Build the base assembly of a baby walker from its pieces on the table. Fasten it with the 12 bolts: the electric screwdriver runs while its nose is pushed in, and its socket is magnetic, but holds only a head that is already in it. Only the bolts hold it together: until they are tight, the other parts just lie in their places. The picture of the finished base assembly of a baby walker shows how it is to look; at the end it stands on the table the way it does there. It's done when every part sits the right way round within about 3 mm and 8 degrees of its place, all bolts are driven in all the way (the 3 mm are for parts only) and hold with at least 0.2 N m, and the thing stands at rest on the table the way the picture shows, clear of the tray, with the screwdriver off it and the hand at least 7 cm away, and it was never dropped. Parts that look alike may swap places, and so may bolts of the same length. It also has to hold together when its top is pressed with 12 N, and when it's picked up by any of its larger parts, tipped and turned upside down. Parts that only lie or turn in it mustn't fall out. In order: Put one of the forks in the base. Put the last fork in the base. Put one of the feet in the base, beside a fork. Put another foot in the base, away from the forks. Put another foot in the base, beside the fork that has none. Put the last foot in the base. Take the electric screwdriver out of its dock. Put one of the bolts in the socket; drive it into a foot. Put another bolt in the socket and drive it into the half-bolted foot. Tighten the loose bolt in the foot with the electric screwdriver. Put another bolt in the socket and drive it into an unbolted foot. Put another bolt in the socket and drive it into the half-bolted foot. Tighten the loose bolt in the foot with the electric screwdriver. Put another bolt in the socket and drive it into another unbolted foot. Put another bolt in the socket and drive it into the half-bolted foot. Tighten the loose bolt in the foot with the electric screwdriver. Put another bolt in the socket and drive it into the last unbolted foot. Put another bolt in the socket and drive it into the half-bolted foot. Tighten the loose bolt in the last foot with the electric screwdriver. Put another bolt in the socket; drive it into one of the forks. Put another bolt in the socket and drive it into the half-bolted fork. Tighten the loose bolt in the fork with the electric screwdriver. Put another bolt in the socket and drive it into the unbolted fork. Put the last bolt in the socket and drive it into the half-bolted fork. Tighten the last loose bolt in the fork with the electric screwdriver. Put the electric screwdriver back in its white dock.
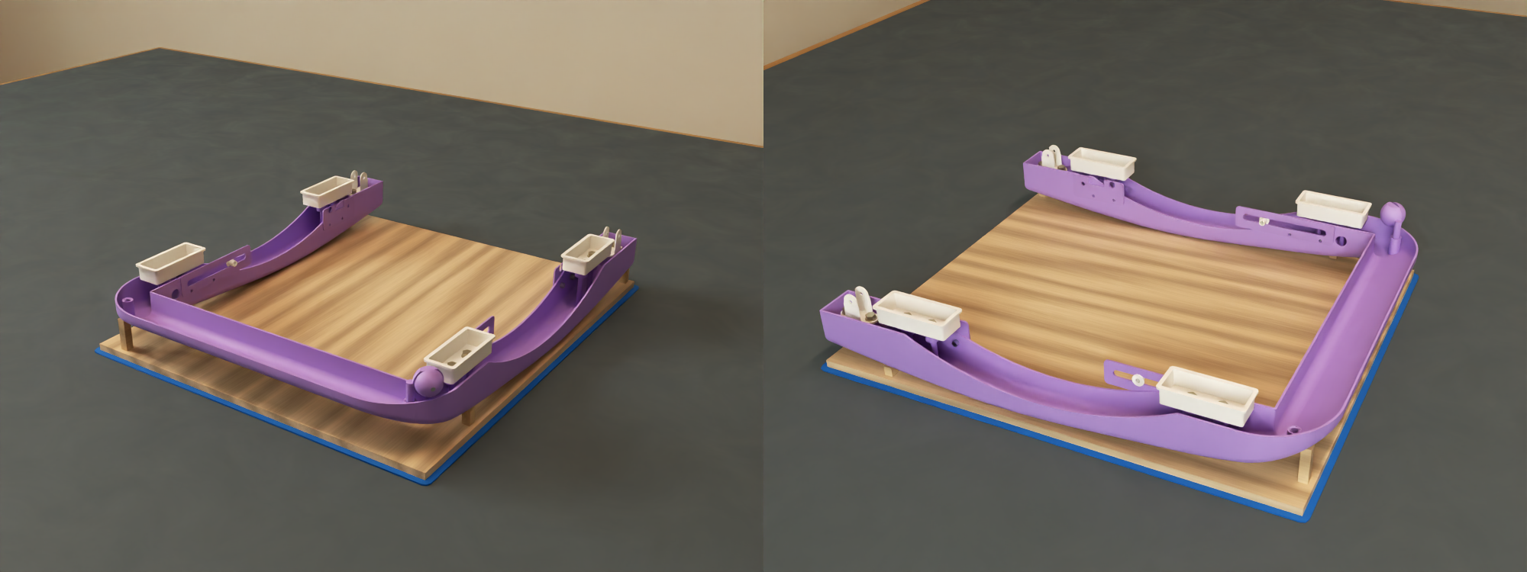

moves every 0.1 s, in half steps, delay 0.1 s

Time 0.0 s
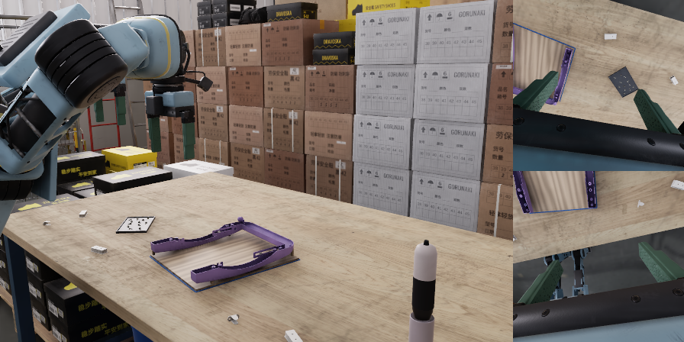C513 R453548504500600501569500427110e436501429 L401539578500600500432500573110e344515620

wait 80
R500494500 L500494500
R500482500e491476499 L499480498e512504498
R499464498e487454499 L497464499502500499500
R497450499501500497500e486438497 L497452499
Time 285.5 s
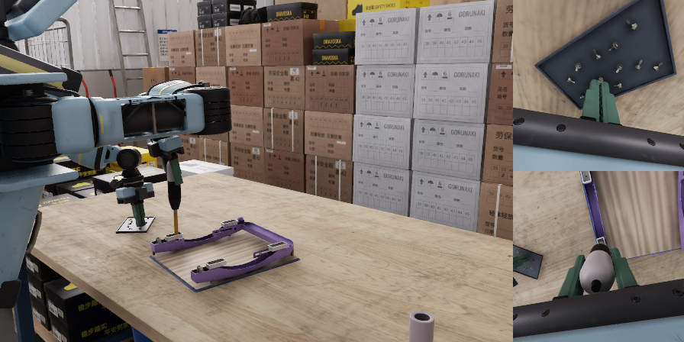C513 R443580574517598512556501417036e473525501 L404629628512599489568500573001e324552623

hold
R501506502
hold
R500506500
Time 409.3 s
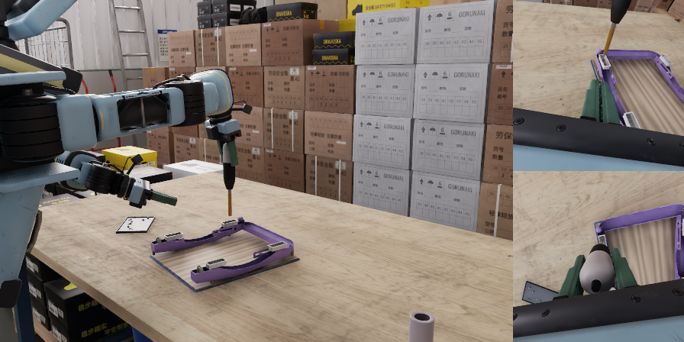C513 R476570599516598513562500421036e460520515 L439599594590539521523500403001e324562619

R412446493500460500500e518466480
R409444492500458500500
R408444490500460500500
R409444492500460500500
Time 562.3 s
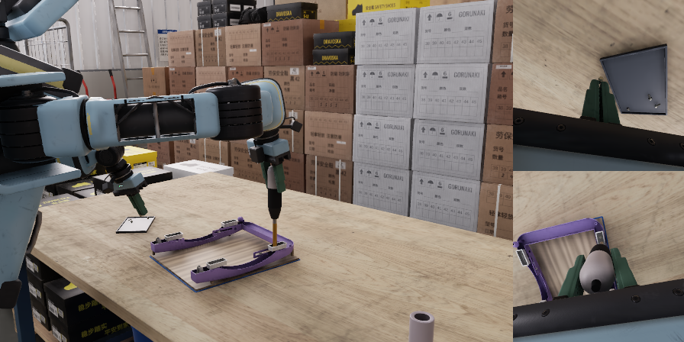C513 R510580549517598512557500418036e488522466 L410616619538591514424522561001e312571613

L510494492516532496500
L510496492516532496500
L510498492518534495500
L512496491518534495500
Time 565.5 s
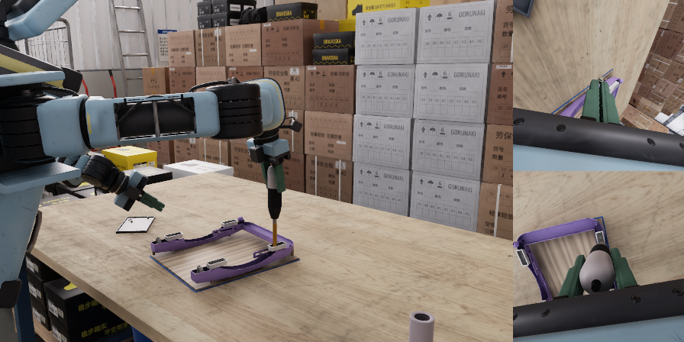C513 R510580549517598512557500418036e488522466 L427606604579558522556418515001e313563618

L510496492532520499500
L510494492532520499500
L510492492532520499500e510492505
L510494492532520499500
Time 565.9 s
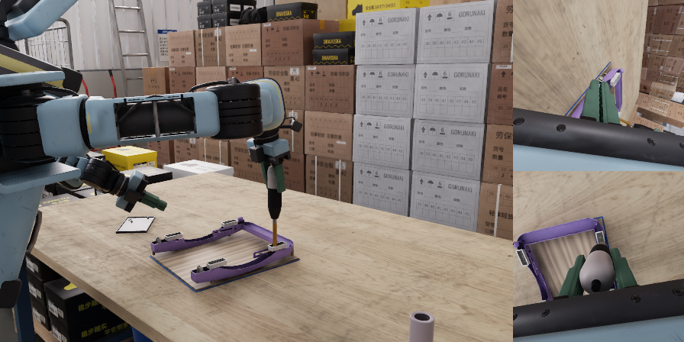C513 R510580549517598512557500418036e488522466 L429606603582553522556418490001e314563618

L509494490532518500500
L509494490534518500500
L509494490533518498500
L510496492532516499500
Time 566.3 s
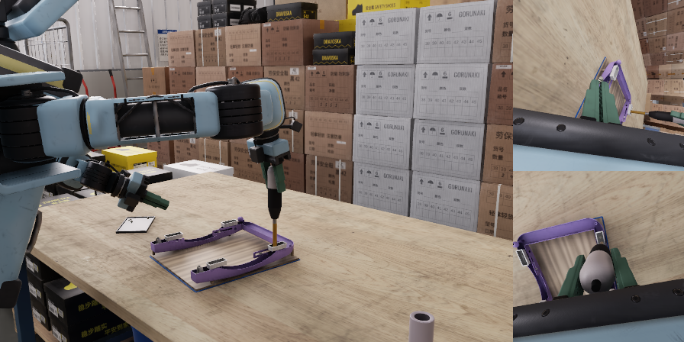C513 R510580549517598512557500418036e488522466 L432604601586546523551425459001e316562619

L510494492534516500500
L510494492534516500500
L510494492534514500500
L510494492534514500500
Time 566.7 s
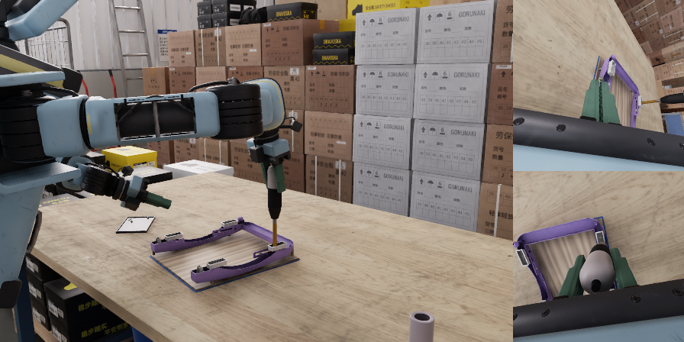C513 R510580549517598512557500418036e488522466 L434603599588540524545439435001e319562619

L508494493528512500500
hold
hold
L498500501500500500500
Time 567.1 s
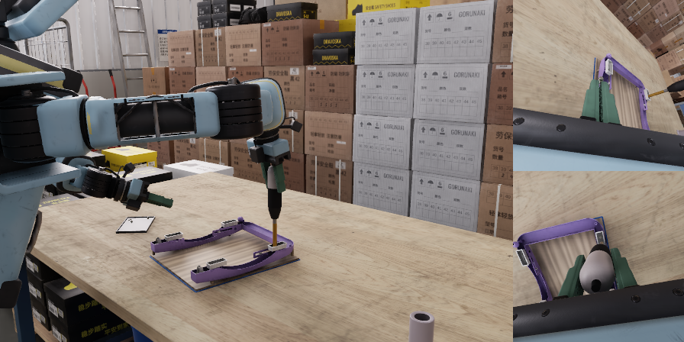C513 R510580549517598512557500418036e488522466 L435602598590537524542447426001e320561619

hold
L500500500
L503500497508502499500
L504496494523508500500
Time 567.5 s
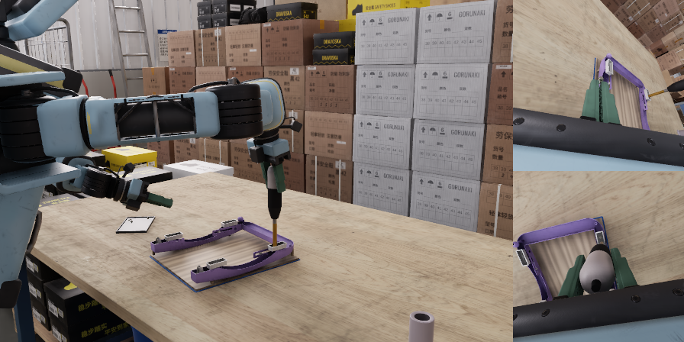C513 R510580549517598512557500418036e488522466 L435602598590536524541449424001e320562619

L506496493532512500500
L508494493534512500500
L509496490536512499500e516494502
L509494490536514499500
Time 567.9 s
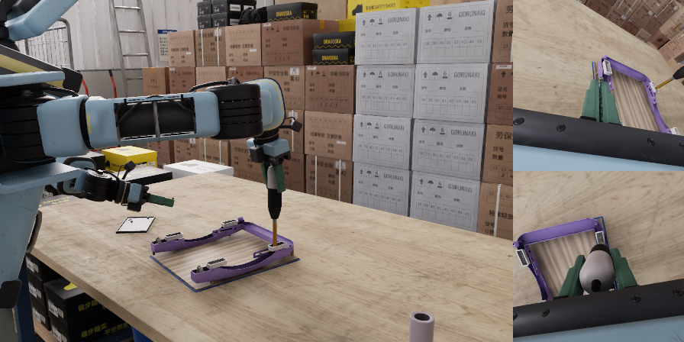C513 R510580549517598512557500418036e488522466 L437601596592530525534471410001e323561619

L509494490534514500500
L507494491534512500500
L505494492530510499500
L504496494521508498500
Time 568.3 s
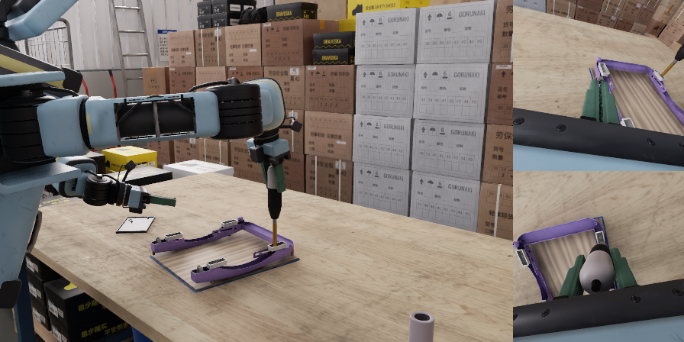C513 R510580549517598512557500418036e488522466 L439600594594524523525495403001e325560620

L503498497513506499500
hold
hold
hold
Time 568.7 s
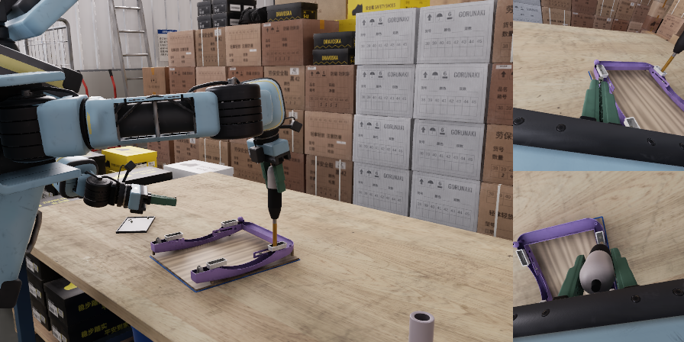C513 R510580549517598512557500418036e488522466 L439599594595523522522500403001e325560620

hold
hold
hold
R502496499
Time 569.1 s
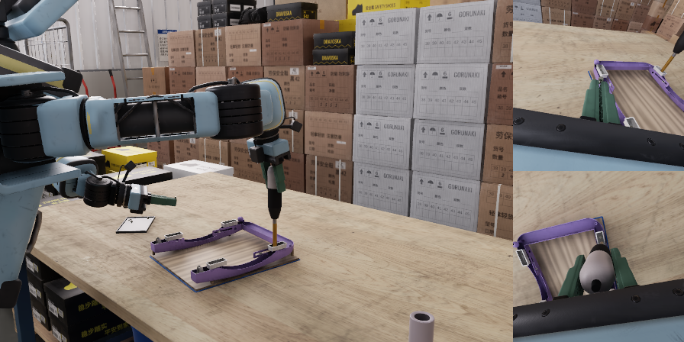C513 R510580549517598512557500418036e488522466 L439599594595523522522500403001e325560620

R505486502
R508480505
R517480511
R518496513
